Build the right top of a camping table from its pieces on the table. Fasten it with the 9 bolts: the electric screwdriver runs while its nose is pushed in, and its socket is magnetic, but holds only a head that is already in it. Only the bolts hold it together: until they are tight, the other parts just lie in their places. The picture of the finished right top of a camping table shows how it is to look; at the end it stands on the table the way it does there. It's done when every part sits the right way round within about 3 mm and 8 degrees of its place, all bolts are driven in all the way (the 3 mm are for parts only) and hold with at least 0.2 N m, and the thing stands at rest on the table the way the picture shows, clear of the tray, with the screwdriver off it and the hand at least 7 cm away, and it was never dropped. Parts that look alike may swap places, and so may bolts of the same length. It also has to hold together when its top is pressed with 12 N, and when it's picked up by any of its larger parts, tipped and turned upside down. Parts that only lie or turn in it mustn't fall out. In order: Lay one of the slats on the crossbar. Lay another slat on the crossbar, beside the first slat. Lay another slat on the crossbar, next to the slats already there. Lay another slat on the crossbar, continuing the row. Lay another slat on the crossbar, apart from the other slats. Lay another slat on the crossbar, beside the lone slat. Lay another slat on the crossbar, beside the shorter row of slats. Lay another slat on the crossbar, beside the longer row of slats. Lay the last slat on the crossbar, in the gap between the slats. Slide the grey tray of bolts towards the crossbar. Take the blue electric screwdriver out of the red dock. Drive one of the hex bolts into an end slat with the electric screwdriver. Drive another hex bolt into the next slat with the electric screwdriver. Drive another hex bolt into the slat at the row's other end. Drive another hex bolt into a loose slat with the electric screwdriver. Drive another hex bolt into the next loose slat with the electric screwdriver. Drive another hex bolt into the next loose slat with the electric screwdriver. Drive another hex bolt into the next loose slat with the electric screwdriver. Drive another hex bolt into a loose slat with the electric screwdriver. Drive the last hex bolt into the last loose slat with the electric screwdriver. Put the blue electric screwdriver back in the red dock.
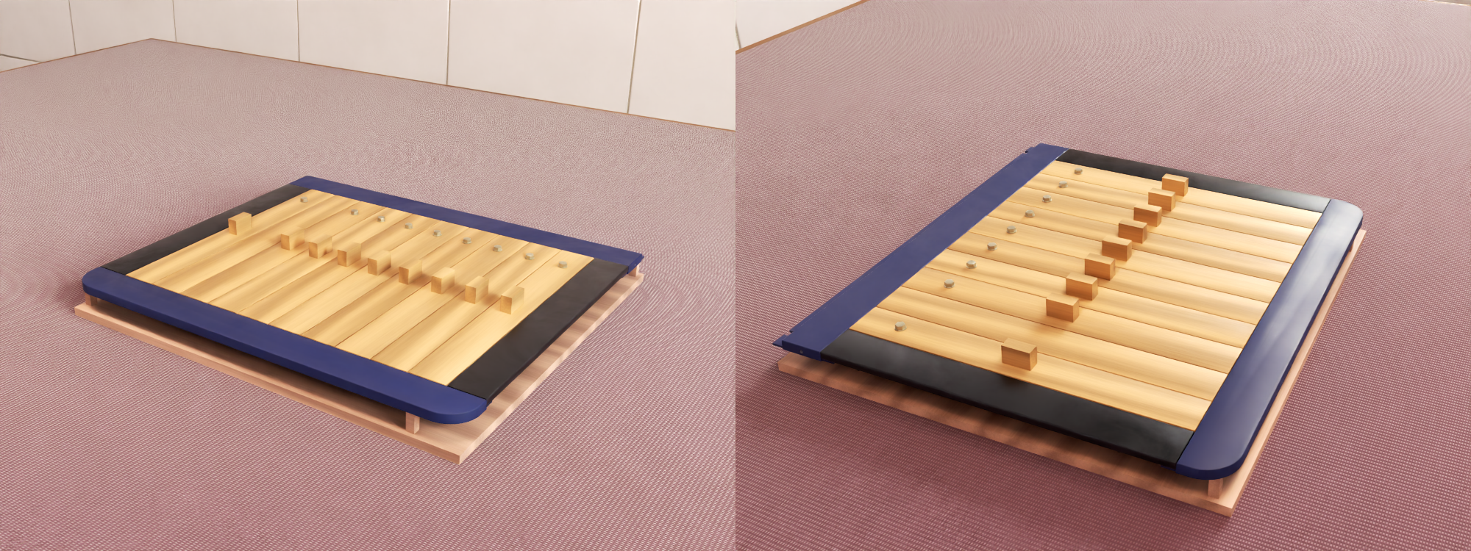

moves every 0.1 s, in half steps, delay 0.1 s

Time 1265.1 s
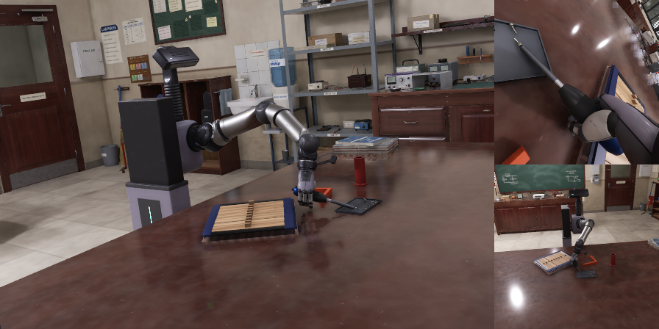C512 R540624672499596528472527408000t513540602i518548603m503536603r490540600e515553746

R502488503501500506500i500495499m501500500
R503490501
R503494501m501499500
R503496501i499495498m500497498r500500501
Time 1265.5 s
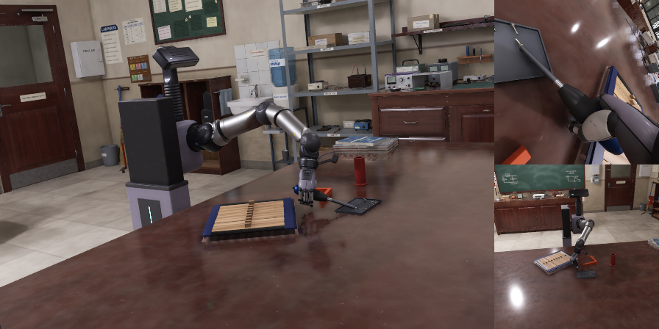C512 R541623672496596529471527408000t513540602i518549603m504537603r490540600e515553746

R503496501m500496498
R503494501m500497498
R503494501m500499499
R505496501r501500500
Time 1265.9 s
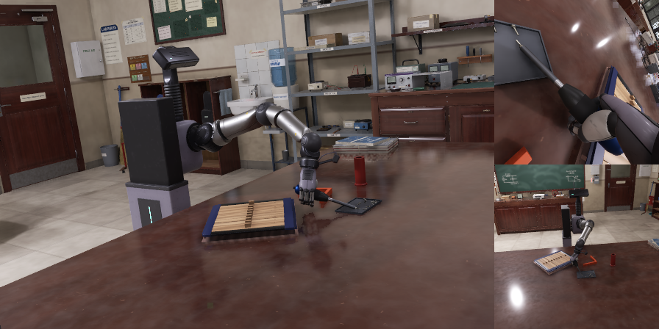C512 R542623671496596529471527408000t513540602i518548603m504536602r489540601e515554746

R507496500m500499500
R509496499m500499500
R510496497r500499499
R510496497t498508497
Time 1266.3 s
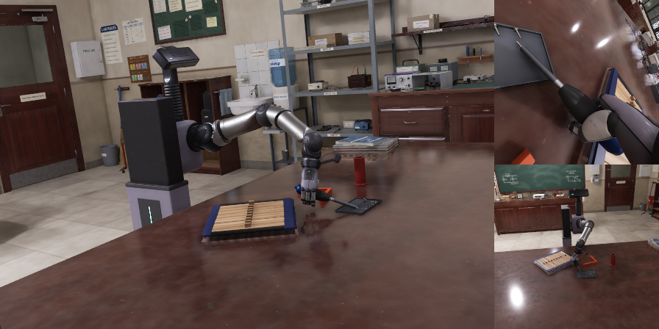C512 R543623671496596529471527408000t513540602i518548603m503536603r490541601e515555745

R510496497m501500500
R512494497r500499499
R516494500499502498500
R517496506500508500500t498509496m500497498
